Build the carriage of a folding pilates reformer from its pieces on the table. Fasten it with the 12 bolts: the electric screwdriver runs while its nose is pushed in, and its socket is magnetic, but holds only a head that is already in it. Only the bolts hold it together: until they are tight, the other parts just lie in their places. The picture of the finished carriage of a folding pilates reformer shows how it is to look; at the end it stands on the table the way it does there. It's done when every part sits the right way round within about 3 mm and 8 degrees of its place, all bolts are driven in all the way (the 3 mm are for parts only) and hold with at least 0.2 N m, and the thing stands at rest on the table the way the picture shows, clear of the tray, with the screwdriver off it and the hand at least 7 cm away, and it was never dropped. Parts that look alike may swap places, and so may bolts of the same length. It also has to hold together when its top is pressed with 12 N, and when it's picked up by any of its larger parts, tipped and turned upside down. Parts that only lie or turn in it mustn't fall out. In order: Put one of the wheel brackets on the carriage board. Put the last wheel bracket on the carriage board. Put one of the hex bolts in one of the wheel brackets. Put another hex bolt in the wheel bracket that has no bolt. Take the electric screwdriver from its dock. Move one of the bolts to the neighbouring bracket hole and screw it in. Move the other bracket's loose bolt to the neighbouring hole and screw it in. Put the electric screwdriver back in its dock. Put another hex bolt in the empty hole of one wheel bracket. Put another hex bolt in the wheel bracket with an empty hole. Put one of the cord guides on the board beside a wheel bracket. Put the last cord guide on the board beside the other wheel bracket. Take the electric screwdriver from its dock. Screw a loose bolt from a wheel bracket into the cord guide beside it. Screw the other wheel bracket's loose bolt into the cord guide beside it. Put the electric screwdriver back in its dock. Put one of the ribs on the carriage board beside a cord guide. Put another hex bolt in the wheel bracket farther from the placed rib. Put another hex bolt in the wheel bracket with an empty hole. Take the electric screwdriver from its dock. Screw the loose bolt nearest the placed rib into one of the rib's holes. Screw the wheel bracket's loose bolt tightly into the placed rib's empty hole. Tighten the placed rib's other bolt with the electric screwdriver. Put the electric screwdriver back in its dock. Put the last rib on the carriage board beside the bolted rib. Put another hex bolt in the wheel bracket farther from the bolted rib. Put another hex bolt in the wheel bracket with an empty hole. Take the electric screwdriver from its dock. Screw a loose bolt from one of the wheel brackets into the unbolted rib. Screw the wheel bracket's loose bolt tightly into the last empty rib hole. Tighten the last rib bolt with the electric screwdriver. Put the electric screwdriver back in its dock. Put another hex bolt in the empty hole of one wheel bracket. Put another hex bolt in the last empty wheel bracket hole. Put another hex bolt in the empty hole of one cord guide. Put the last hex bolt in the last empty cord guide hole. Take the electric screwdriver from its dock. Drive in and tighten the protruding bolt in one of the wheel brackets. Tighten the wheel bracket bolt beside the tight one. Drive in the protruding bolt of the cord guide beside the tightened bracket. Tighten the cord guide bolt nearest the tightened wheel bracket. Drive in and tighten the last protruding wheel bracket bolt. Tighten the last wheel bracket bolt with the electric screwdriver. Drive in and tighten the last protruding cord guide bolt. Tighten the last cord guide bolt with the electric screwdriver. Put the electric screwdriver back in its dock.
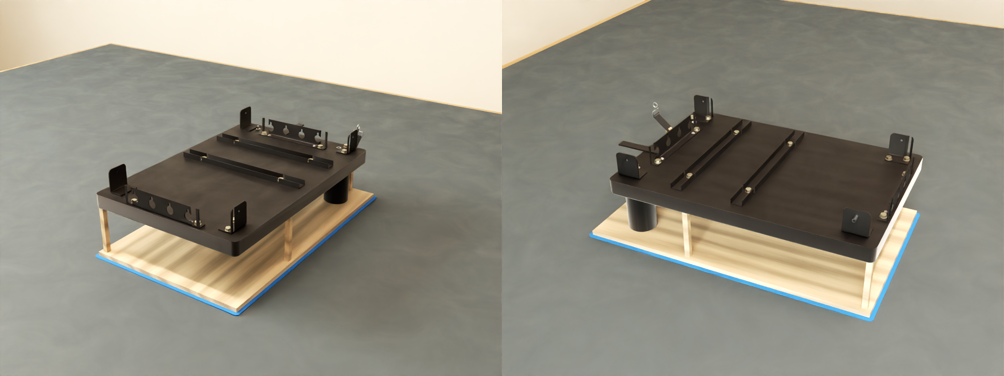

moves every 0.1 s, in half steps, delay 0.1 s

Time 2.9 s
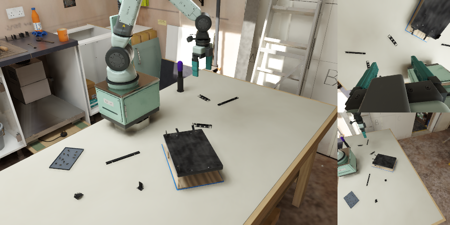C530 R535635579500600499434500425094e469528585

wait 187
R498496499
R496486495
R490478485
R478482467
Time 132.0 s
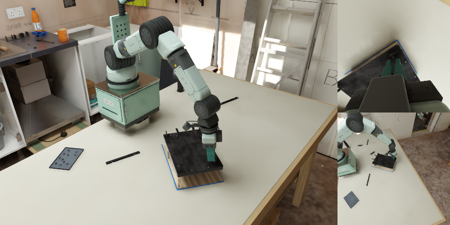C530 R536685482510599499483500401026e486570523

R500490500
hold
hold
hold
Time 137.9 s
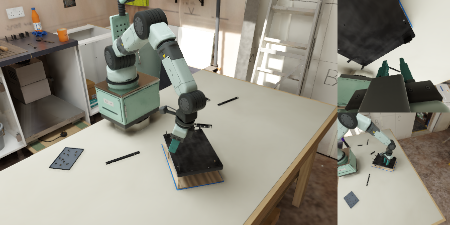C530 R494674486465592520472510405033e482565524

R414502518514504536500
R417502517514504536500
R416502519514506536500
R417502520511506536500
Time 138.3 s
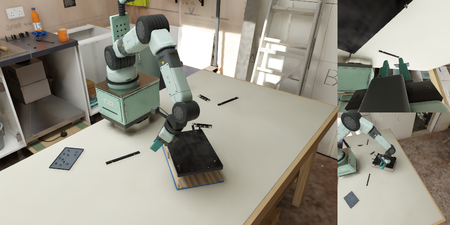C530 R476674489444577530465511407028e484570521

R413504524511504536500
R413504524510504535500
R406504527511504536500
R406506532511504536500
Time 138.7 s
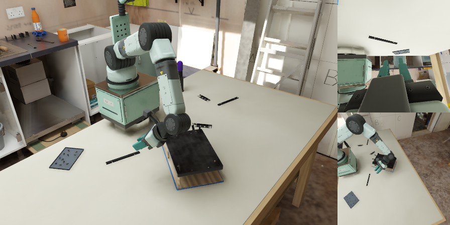C530 R458675494428558537459508409028e486577518

R404508535508502534500
R399510539507502532500
R401514540503502523500
R400518542499502513500
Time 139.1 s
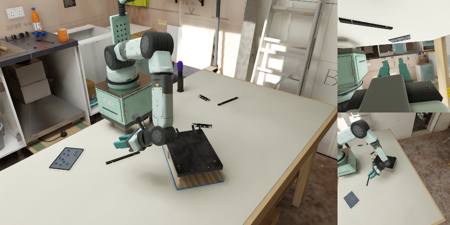C530 R434677502417536542456503410028e486584515

R401522545497502505500
R404524547
R408526544497500501500
R405528545
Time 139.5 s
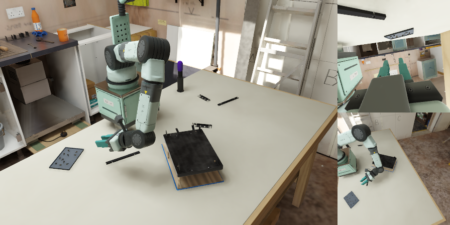C530 R416682510416534543455500411028e481587511

R409532543
R405536542
R413542536
R424546528
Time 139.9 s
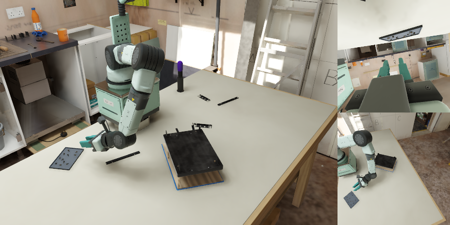C530 R394690520416534542455500411028e476596506

R442550520
R461552512
R479544504
R493534501
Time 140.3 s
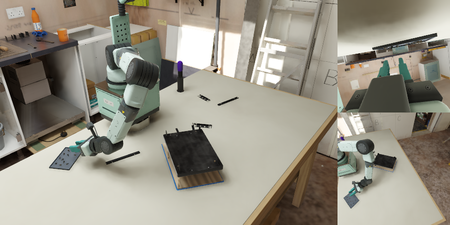C530 R386699523416534542455500411028e472607502

R500520500
R501508498
hold
R500500500
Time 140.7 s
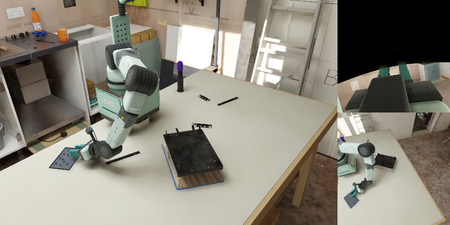C530 R385703523416535542455500411028e471610502

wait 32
R500500500500500500484
R500502500
R500506500
R500508500
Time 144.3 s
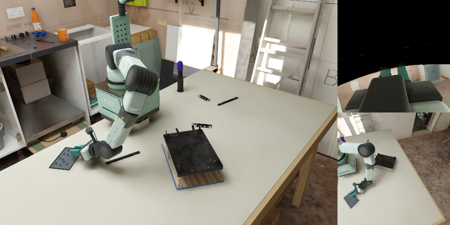C530 R385703523416535542455500411012e471610502

R500508500
R500508500
R500508500
R500506500
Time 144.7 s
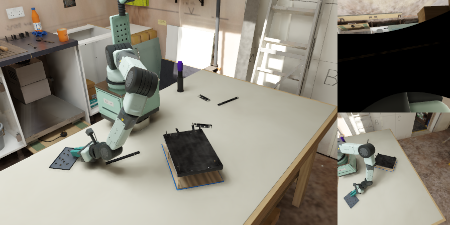C530 R385705523416535542455500411012e471612502

R500504500
R500504500
hold
hold
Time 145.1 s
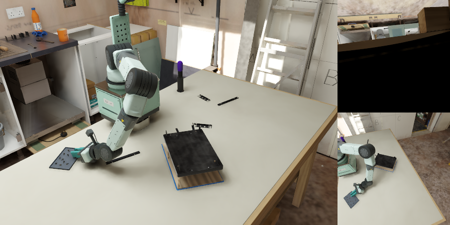C530 R385706523416535542455500411012e471612502

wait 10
R500500500500500500488
hold
hold
hold
hold
hold
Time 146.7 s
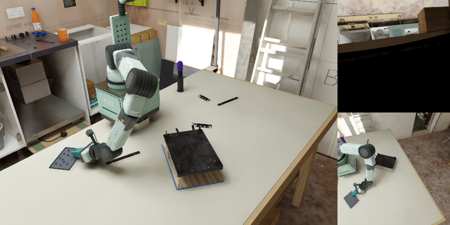C530 R385706523416535542455500411006e471612502

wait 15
R500494500
R503476499
R511460497498500496500
R533450491496500491500
R555448485496500484500
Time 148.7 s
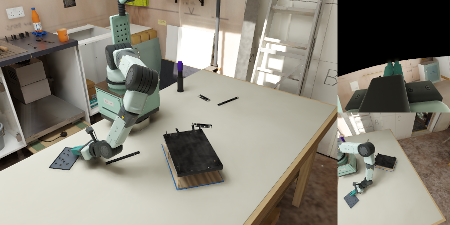C530 R387700522417537542455500411006e473603503

R578456480496498479500
R595464478493498475500
R604472479491498472500
R606476480490498469500
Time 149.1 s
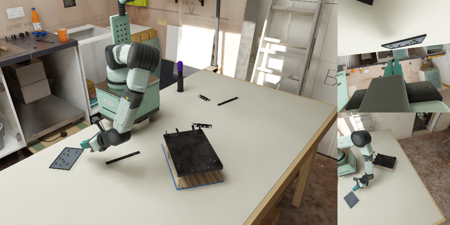C530 R407690518425554538457503410006e474582510

R609480482491496467500
R607480485490496465500
R605482489490496465500
R606484491489496464500
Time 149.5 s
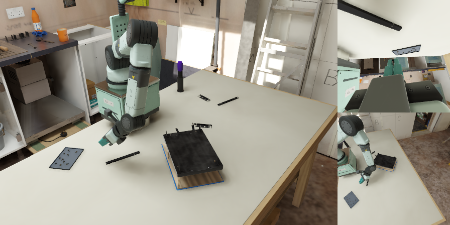C530 R427686515437571532461506408006e472565518

R604486495488496465500
R603484497488496465500
R606482500489496464500
R606482503489494464500
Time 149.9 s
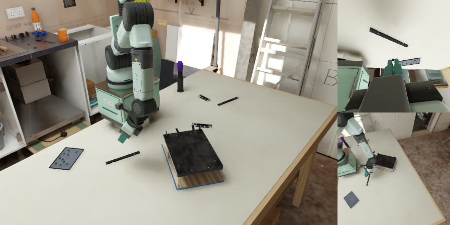C530 R451682515459588522467508406006e469553527

R604484507488494465500
R608484509487494467500
R612482513487494467500
R610482517487492467500
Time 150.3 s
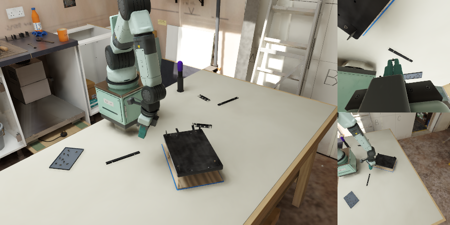C530 R471679516477596513472507404006e467546534

R614482519487492467500
R609484523488494472500
R607486526489494475500
R608488529490494478500
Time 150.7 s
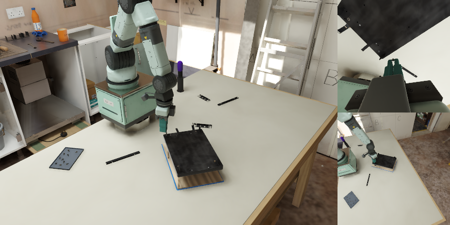C530 R494676521498600504479503402006e470542541

R601494530492496482500
R592504532495496488500
R574514528499496495500
R555524520
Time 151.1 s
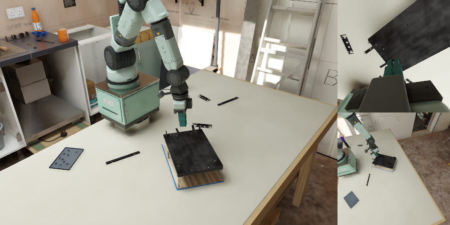C530 R516676529509600499483501402006e479544545

R531530511498498499500
R514528503
R503516502
hold
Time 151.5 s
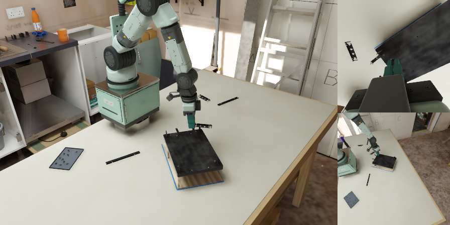C530 R521681530509600499484500401006e485548545

hold
hold
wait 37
R501500510
R505502524
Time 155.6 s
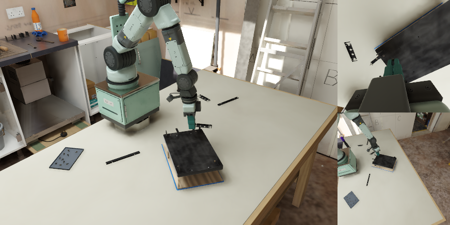C530 R521681531509600499484500401006e485548545

R508504534
R510504543
R510514535
R508528526
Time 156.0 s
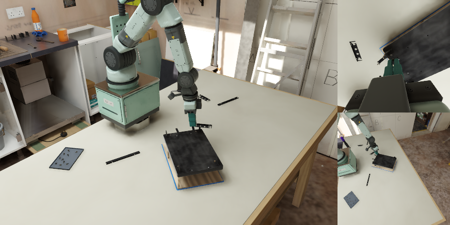C530 R522682539509600498484500401006e489548550

R506534513
R507528504
R504518500
R500510500
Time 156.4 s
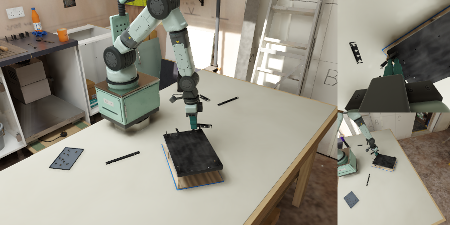C530 R524688540509600499484500401006e494552550

R500504500
R500504500
hold
R500504500
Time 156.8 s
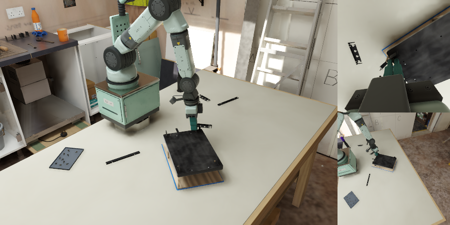C530 R523689540509600499484500401006e495553550

hold
hold
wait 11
R500502500
R500504500
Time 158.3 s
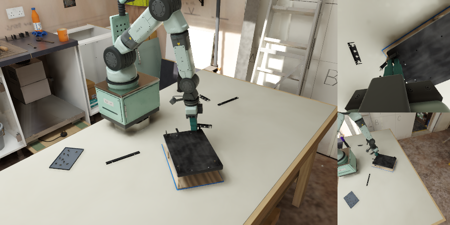C530 R523689540509600499484500401006e495553549

R500504500
R500504500
hold
hold
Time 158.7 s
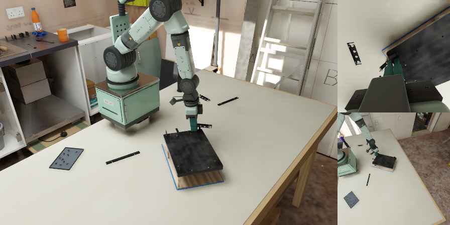C530 R524690540510600499484500401006e495553549

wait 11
R502500501
hold
R502502501
hold
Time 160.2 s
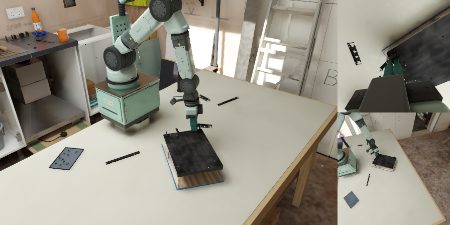C530 R524690540509600499484500401006e496553549

hold
hold
hold
hold
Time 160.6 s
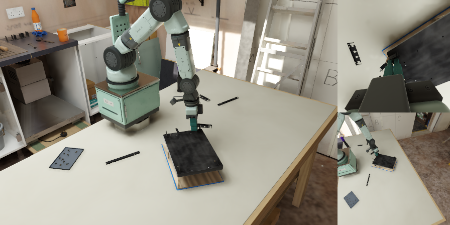C530 R524690540510600499484500401006e496553549

hold
hold
hold
hold
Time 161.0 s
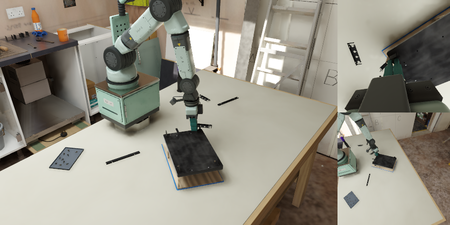C530 R524690540510600499484500401006e496553549

hold
hold
hold
hold
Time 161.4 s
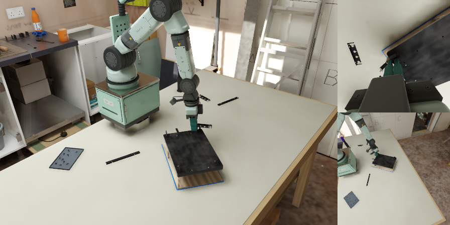C530 R524690540510600499484500401006e496553549

R499500497
hold
R501502498
hold
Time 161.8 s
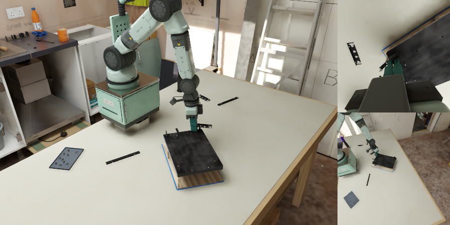C530 R524690540509600499484500401006e495554549

hold
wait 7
R500500500500500500514
R500500500500500500506
hold
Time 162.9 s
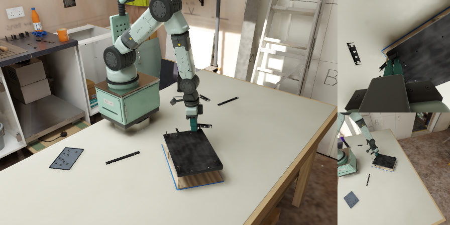C530 R524690540509600499484500401019e495554549

hold
hold
R500498500
R500496500
R498490499
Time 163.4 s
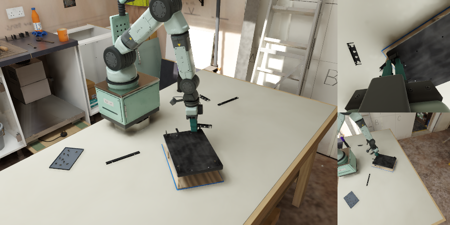C530 R524690540509600499484500401012e495553549

R497484501
R497478501
R497476501500500500518
R497478501
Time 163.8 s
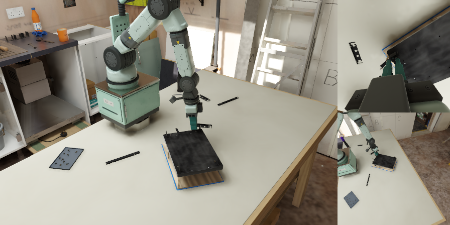C530 R523686540509600499484500401012e492550550

R497484501
hold
R500498500
hold
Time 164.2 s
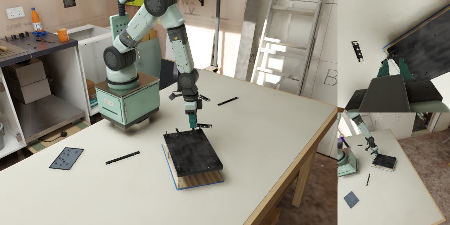C530 R523684540509600499484500401030e491549551

hold
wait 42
R502490501
R501470503
R504448514
